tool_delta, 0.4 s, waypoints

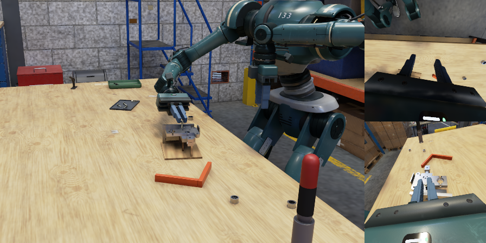R 3 412 1299, 31 33 -89, -93 -7 -35, 11. L 249 334 1232, 0 100 0, 14 0 -99, 48. Base. Camera 1267, 0 31 95, 100 -1 0

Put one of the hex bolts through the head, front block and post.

R492500503500500500495 L500500500499500501500 B500500500
